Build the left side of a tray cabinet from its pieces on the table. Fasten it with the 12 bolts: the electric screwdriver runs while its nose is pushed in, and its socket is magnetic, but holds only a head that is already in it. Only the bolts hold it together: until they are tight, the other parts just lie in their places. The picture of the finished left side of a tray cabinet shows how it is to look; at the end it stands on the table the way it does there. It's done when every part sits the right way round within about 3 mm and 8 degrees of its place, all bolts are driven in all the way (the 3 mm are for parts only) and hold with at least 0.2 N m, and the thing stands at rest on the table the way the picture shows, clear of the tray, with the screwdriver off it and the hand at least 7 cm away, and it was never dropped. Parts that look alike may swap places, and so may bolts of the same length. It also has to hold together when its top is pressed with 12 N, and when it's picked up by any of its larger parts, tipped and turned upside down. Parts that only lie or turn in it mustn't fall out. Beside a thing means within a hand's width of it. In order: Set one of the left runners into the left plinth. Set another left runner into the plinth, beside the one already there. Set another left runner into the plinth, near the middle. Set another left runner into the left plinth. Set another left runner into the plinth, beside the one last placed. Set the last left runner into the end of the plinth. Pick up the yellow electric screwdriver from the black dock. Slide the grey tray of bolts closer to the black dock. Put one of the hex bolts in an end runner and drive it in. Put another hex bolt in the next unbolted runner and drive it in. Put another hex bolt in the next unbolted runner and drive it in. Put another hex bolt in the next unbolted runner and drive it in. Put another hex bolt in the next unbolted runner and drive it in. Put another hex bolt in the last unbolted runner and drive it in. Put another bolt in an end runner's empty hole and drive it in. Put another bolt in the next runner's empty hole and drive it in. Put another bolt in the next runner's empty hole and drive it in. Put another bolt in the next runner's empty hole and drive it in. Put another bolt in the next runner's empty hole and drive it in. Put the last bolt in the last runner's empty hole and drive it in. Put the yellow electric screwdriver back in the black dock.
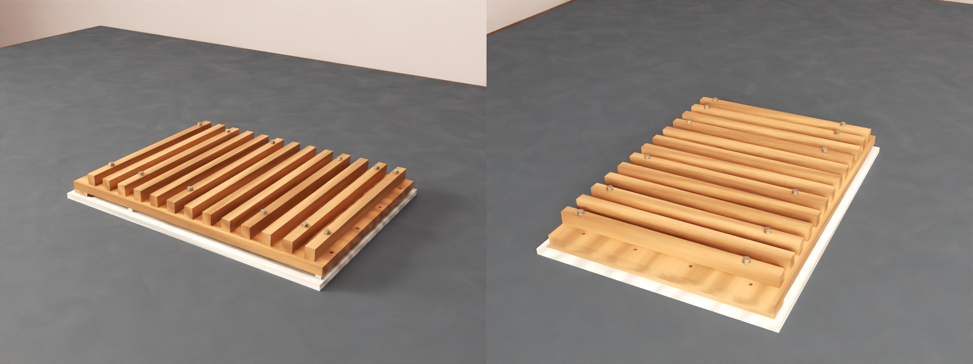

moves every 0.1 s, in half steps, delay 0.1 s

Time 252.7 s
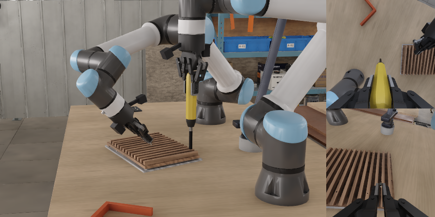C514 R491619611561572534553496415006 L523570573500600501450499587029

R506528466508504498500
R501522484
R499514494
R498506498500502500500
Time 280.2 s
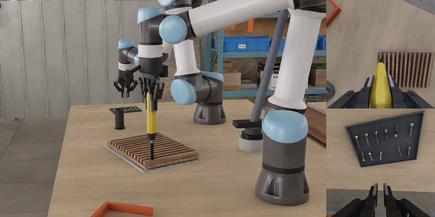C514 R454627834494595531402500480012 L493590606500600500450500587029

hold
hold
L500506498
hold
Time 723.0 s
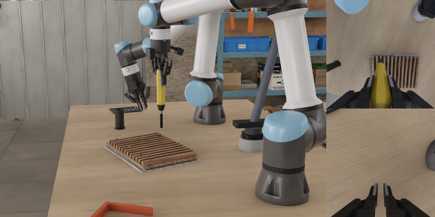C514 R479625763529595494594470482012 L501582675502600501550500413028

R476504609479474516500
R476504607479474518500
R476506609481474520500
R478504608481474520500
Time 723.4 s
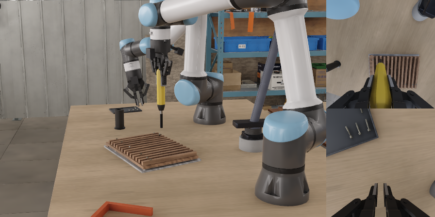C514 R474626786519597482598482506012 L501582675502600501550500413028

R480504598483478520500
R484504585485480517500
R488502562490484512500
R492502540495490507500
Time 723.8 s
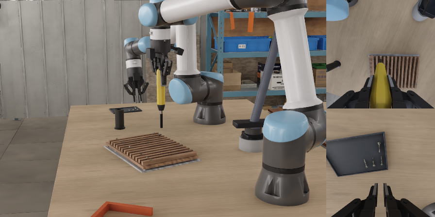C514 R471627807510596472597497524012 L501582675502600501550500413028

R496500519499496504500
R499500506
hold
hold
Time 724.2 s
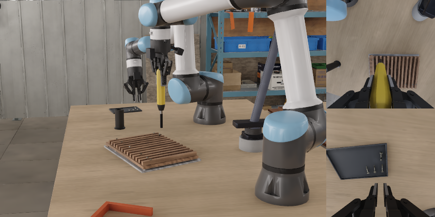C514 R470627810508595471596500527012 L501582675502600501550500413028

hold
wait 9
L500500500
L498504498
L495506497
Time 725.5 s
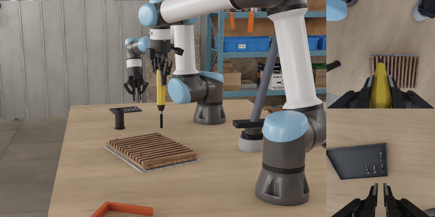C514 R470627810508596471596500526012 L501582675502600501550500413028

L495504497
L495504497
L496506499
L496506499
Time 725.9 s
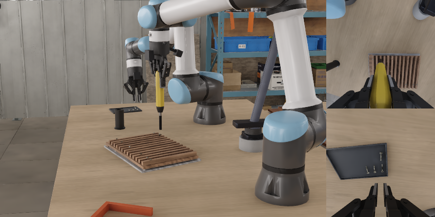C514 R470627810508596471596500526012 L500584674502600501550500413028

L495506497
L497506496
L500506498
L500504500
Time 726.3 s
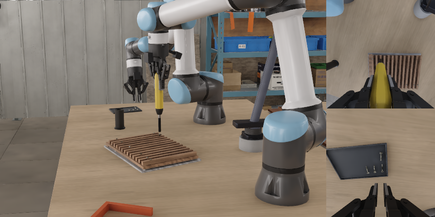C514 R470627810508596471596500526012 L499585674502600501550500413028

hold
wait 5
L500498498
hold
hold
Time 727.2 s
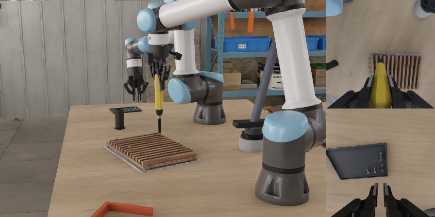C514 R470627810508596471596500526012 L499586674502600501550500413028

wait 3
L500500500
L500504500
L500506500
L500508500
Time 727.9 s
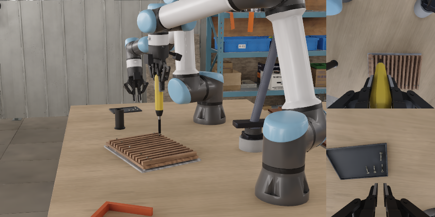C514 R470627810508596471596500526012 L499587673502600501550500413028

L500508500
L500508500
hold
L500504500
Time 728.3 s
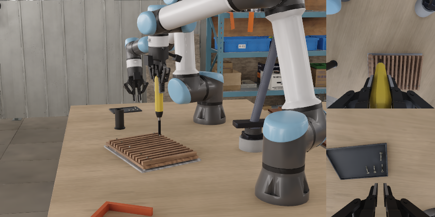C514 R470627810508596471596500526012 L499588674502600501550500413028

L500506500
hold
L502506500
hold
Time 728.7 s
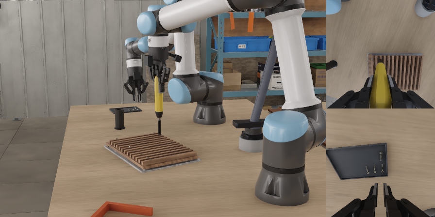C514 R470627810508596471596500526012 L499588674502600501550500413028

L500506500
hold
hold
L502506498
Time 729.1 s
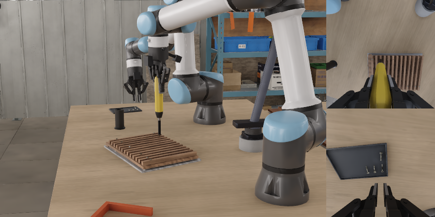C514 R470627810508596471596500526012 L499588674502600501550500413028

hold
L500506500
hold
hold
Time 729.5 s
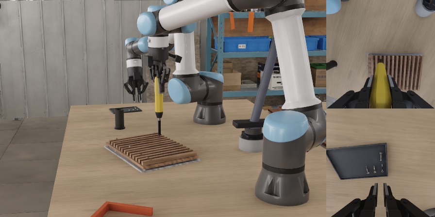C514 R470627810508596471596500526012 L499589674502600501550500413028

L502506500
hold
hold
hold
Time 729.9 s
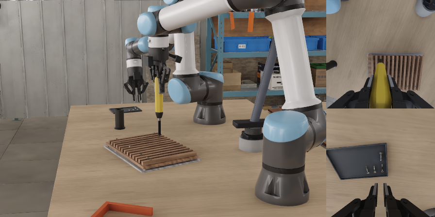C514 R470627810508596471596500526012 L499589674501600501550500413028

hold
hold
hold
L500506500
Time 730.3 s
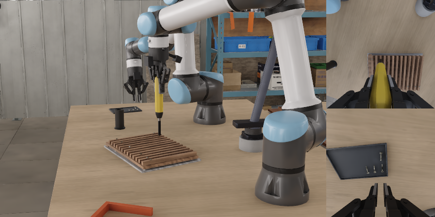C514 R470627810508596471596500526012 L499589674501600501550500413028

hold
hold
L500506498
hold
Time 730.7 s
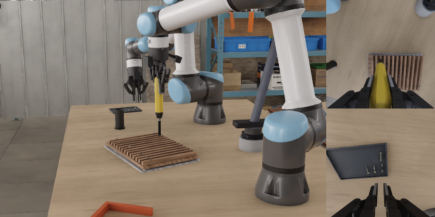C514 R470627810508596471596500526012 L499589674502600501550500413028

hold
L502506500
hold
hold
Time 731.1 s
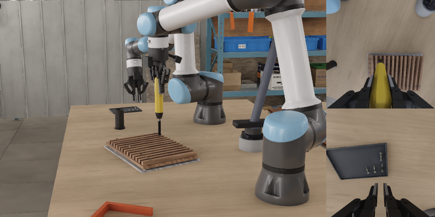C514 R470627810508596471596500526012 L499589674501600501550500413028

L500506500
hold
L500508500
hold
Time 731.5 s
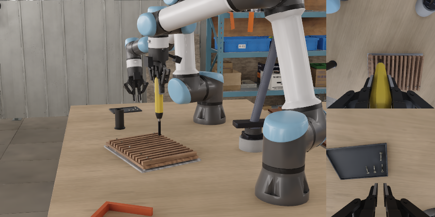C514 R470627810508596471596500526012 L499589674502600501550500413028

hold
hold
hold
hold
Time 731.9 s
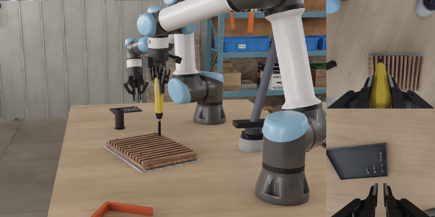C514 R470627810508596471596500526012 L499589674502600501550500413028

hold
hold
hold
hold
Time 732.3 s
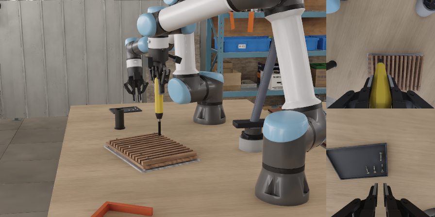C514 R470627810508596471596500526012 L499589674502600501550500413028

L500508500
hold
hold
hold
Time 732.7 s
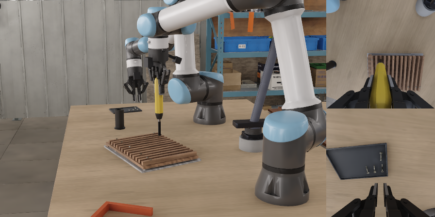C514 R470627810508596471596500526012 L499590674502600501550500413028

hold
hold
hold
hold
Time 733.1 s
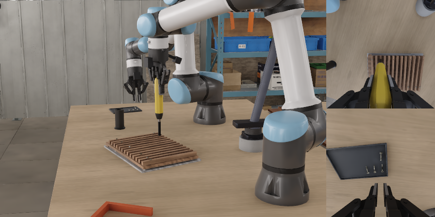C514 R470627810508596471596500526012 L499590674502600501550500413028

L502506498
hold
hold
L500508500
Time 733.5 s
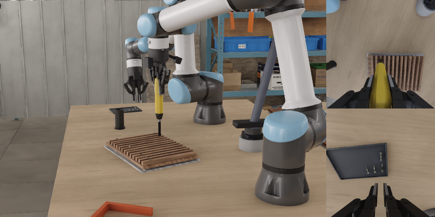C514 R470627810508596471596500526012 L499590674501600501550501413028

hold
L500506500
hold
hold
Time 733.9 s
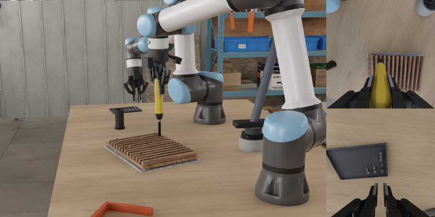C514 R470627810508596471596500526012 L499590674502600501550500413028

hold
hold
L500508500
hold
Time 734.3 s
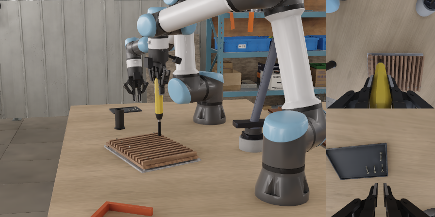C514 R470627810508596471596500526012 L499590674502600501550500413028

hold
L502506498
hold
hold
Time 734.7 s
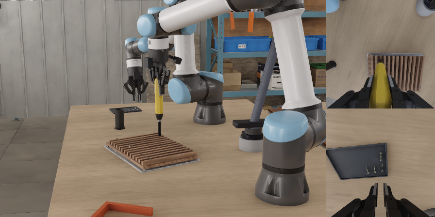C514 R470627810508596471596500526012 L499590674501600501550500413028

hold
hold
hold
L500508500
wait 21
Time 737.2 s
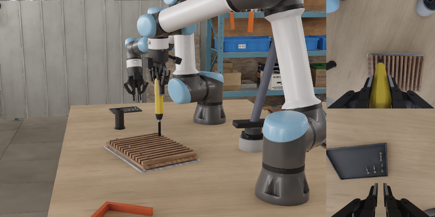C514 R470627810508596471596500526012 L499590674502600501550500413028

hold
hold
hold
hold
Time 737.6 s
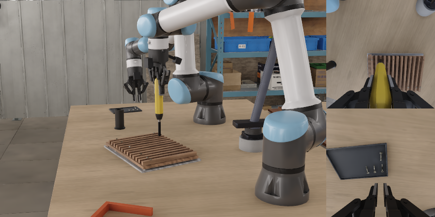C514 R470627810508596471596500526012 L499590674502600501550500413028

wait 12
R498500502498500500500 L502498500
R498502509493500497500 L502478500
R496506519488502492503 L500462500
R492510530481502485503 L498460500
